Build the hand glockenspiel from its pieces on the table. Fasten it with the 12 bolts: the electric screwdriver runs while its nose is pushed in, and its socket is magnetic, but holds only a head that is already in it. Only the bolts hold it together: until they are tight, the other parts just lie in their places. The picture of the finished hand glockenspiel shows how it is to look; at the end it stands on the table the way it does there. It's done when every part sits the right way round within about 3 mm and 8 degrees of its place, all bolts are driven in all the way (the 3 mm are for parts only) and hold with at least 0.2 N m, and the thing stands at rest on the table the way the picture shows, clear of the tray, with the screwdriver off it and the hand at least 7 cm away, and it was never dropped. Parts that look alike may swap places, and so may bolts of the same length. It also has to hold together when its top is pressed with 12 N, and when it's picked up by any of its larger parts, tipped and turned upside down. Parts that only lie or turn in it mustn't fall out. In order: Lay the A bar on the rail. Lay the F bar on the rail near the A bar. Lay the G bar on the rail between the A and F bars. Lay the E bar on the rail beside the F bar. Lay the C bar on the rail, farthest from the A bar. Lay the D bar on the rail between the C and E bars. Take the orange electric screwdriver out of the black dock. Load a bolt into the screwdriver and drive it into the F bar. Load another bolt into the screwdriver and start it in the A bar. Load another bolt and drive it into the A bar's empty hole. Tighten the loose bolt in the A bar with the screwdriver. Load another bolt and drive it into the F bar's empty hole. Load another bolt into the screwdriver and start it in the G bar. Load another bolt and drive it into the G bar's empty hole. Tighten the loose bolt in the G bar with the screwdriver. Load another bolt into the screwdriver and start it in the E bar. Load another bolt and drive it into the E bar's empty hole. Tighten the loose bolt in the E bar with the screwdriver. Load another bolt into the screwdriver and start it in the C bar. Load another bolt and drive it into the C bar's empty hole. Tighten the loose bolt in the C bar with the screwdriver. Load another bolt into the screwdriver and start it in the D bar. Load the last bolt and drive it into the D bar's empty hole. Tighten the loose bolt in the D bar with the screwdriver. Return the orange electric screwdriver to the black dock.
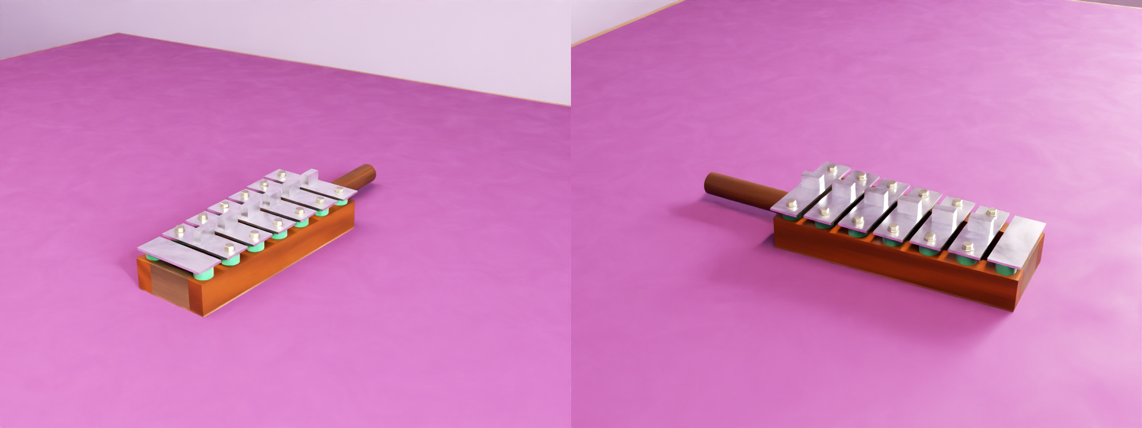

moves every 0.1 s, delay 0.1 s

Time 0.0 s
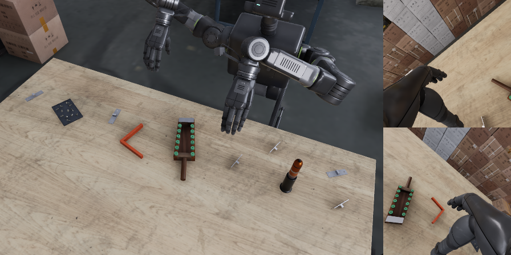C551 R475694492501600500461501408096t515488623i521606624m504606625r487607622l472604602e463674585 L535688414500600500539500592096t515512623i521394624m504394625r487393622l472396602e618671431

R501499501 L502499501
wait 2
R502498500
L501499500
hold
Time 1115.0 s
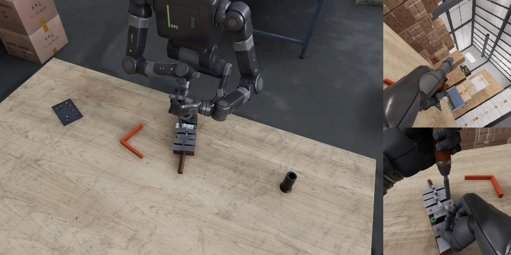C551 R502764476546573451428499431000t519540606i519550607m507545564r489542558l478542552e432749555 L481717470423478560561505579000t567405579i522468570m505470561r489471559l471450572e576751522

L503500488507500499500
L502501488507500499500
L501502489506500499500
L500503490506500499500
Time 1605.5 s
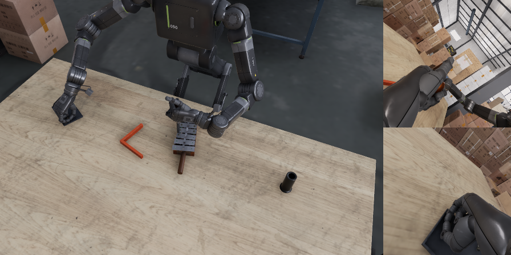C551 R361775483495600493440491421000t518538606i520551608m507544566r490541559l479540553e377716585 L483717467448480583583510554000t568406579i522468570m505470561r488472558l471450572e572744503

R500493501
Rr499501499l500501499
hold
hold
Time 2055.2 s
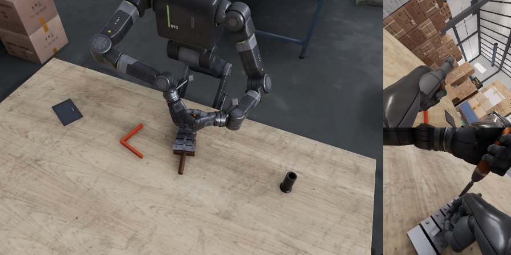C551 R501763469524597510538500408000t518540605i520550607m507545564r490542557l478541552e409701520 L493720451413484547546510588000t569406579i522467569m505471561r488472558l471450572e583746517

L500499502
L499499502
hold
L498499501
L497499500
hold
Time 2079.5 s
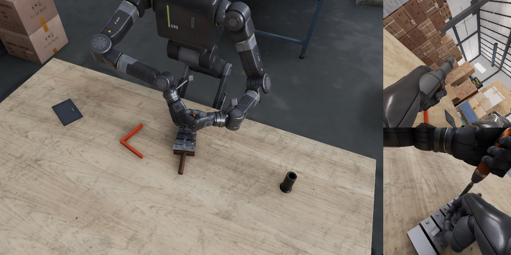C551 R501763469524597510538500408000t518540605i520550607m507545564r490542557l478541552e409701520 L493720451413484547546510588000t569406579i522467569m505471560r488472558l471450572e583746517

hold
L501498502
L501498503
L502498503
hold
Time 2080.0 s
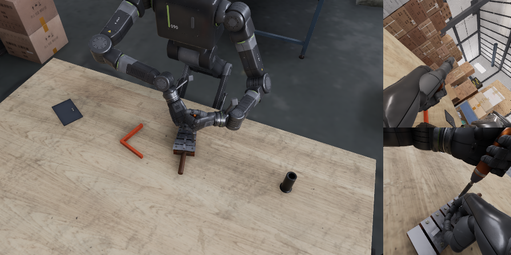C551 R501763469524597510538500408000t518540605i520550607m507545564r490542557l478541552e409701520 L493720452413484547546510588000t569406579i522467569m505471560r488472558l471450572e583746518

hold
L499500501
L499501501
L499501502
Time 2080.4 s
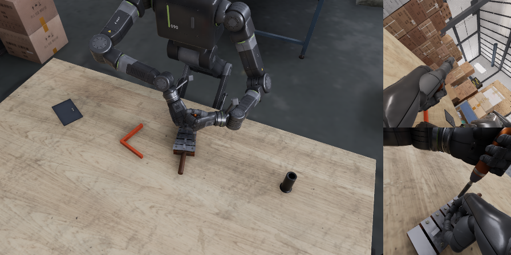C551 R501763469524597510538500408000t518540605i520550607m507545564r490542557l478541552e409701520 L494720452413484547546510588000t568406579i522467569m505471560r488472558l471450572e583747518

L499501501
hold
hold
L500499502
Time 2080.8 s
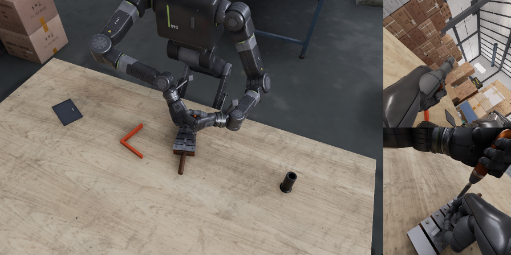C551 R501763469524597510538500408000t518540605i520550607m507545564r490542557l478541552e409701520 L493721452413484547546510588000t568406579i522467569m505471560r488472558l471450572e583747518

L501499502
hold
L500499502
L499499502
L498499502
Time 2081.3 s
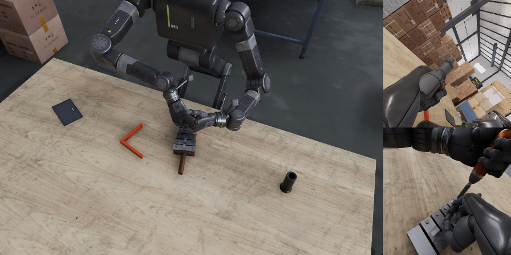C551 R501763469524597510538500408000t518540605i520550607m507545564r490542557l478541552e409701520 L494721452413483547546510588000t569406579i522467569m505471560r488472558l471450572e583747518

L498498501
L499498500
hold
hold
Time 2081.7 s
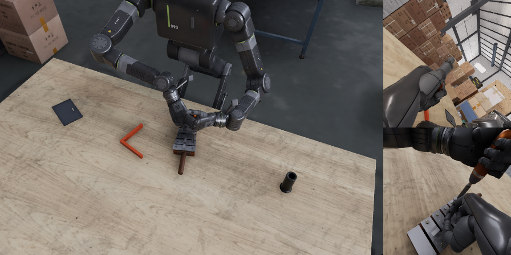C551 R501763469524597510538500408000t518540605i520550607m507545564r490542557l478541552e409701520 L493721452413484547546510588000t568406579i522467569m505471560r488472558l471450572e583747518

L500499501
L500499502
hold
hold
L499500501
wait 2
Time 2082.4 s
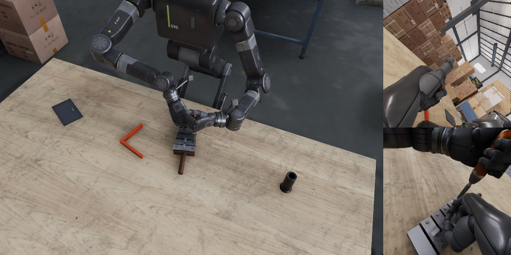C551 R501763469524597510538500408000t518540605i520550607m507545564r490542557l478541552e409701520 L493721452413484547546510588000t569406579i522467569m505471560r488472558l471450572e583747518

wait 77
R499500501 L500500501
R499501501 L500502501
R499503501 L499503501
R499504500 L498505501
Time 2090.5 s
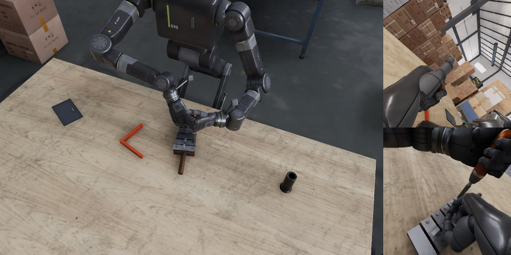C551 R501763469524597510538500408000t518540605i520550607m507545564r490542557l478541552e409701520 L493722452413484547546510588000t569406579i522467569m505471560r488472558l471450572e583747518

R499504500 L498505501
R500504500 L499505501
R500503500
R499503501t500502500
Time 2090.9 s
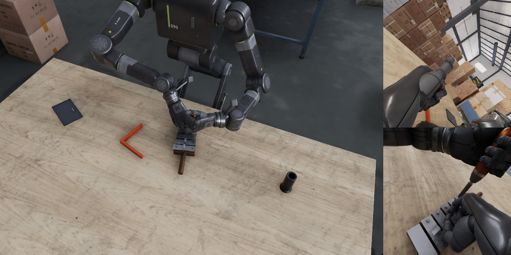C551 R501765469524597510538500408000t518540605i520550607m507545564r490542557l478541552e409702520 L493722452413485547546510588000t569406579i522467569m505471560r488472558l471450572e582747518

R499503501 L500504500
Ri500497499
hold
L500502500
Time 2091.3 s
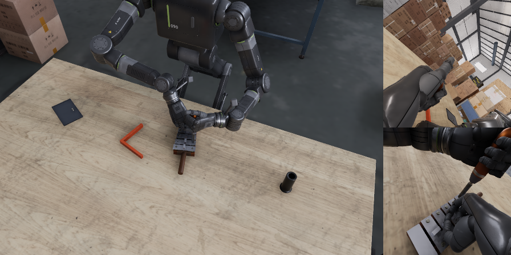C551 R501765469524597510539500408000t517540605i520550607m507545564r490542557l478541552e409702520 L493723453413485547546511588000t569406579i522467569m505471560r488472558l471450573e582747518

L500501500
L500499500
L500498500
L500497500
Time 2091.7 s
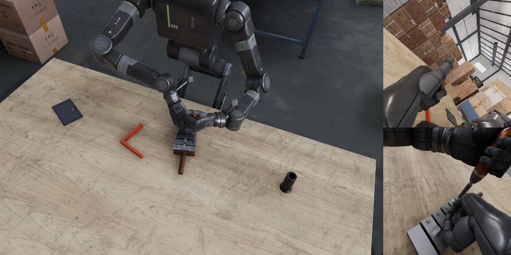C551 R501765469524597510539500408000t517540605i520550607m507545564r490542557l478541552e409702520 L493722453413485547546510588000t569406579i522467569m505471560r488472558l471450573e583747518

hold
hold
hold
hold
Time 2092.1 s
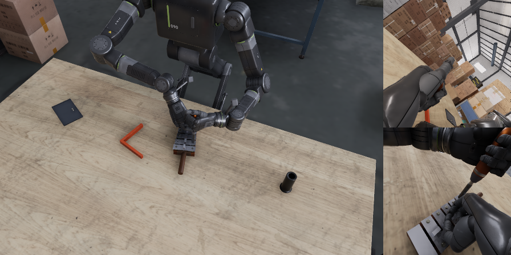C551 R501764469524597510539500408000t517540605i520550607m507545564r490542557l478541552e409702520 L493722452413484547546510588000t569406579i522467569m505471560r488472558l471450572e583747518

hold
hold
hold
hold
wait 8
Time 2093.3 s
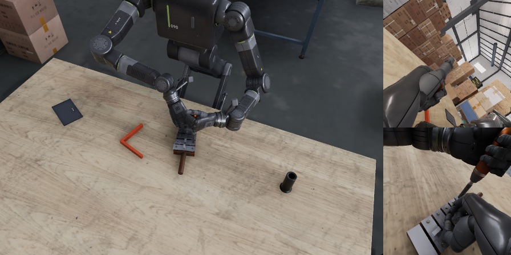C551 R501764469524597510539500408000t517540605i520550607m507545564r490542557l478541552e409702520 L493722452413484547546510588000t569406579i522467569m505471560r488472558l471450572e582747518

hold
hold
hold
hold
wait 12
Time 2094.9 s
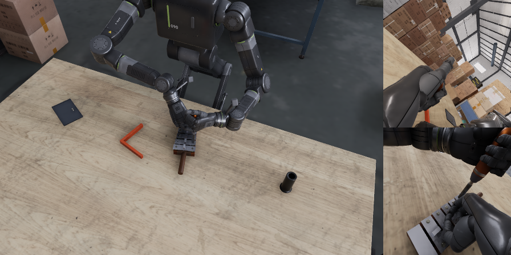C551 R501765469524597510539500408000t517540605i520550607m507545564r490542557l478541552e409702520 L493722452413484547546510588000t569406579i522467569m505471560r488472558l471450572e582747518

hold
hold
hold
hold
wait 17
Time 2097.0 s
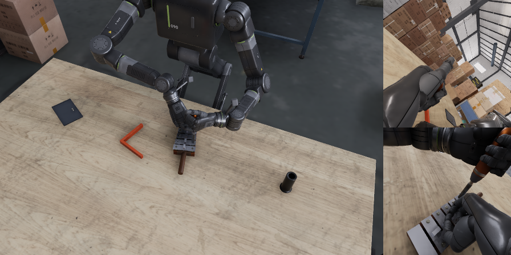C551 R501764469524597510539500408000t517540605i520550607m507545564r490542557l478541552e409702520 L493722452413484547546510588000t569406579i522467569m505471560r488472558l471450572e582747518

hold
hold
hold
hold
hold
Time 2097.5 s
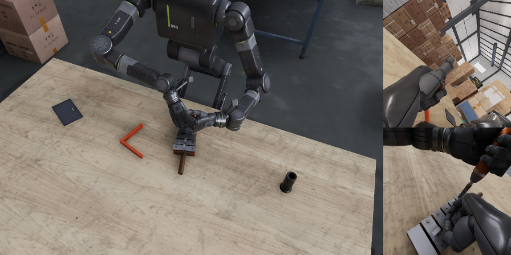C551 R501764469524597510539500408000t517540605i520550607m507545564r490542557l478541552e409702520 L493722452413484547546510588000t569406579i522467569m505471560r488472558l471450572e582747518

hold
hold
hold
hold
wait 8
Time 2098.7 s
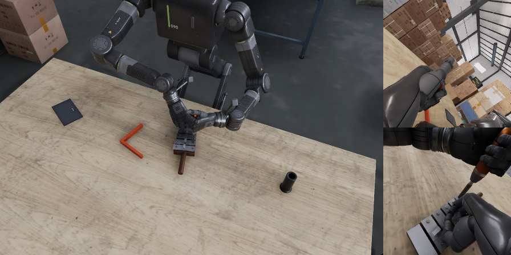C551 R501764469524597510539500408000t517540605i520550607m507545564r490542557l478541552e409702520 L493722452413484547546510588000t569406579i522467569m505471560r488472558l471450572e582747518

hold
hold
hold
hold
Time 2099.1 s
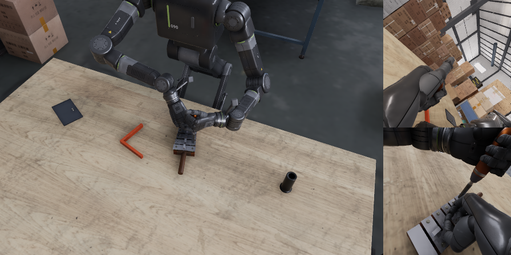C551 R501764469524597510539500408000t517540605i520550607m507545564r490542557l478541552e409702520 L493722452413484547546510588000t569406579i522467569m505471560r488472558l471450572e582747518

hold
hold
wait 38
L499498500
L499497501
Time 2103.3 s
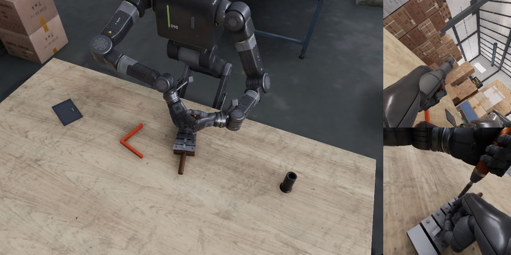C551 R501764469524597510539500408000t517540605i520550607m507545564r490542557l478541552e409702520 L493722452413484547546510588000t568406579i522467569m505471560r488472558l471450572e582747518

L499493501
L499488502
L500486502
L500490501
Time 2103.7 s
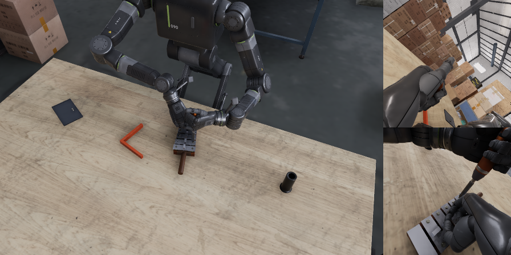C551 R501764469524597510539500408000t517540605i520550607m507545564r490542557l478541552e409702520 L494718453413484547546510588000t568406579i522467569m505471560r488472558l471450572e584746518

L500493499
hold
hold
hold
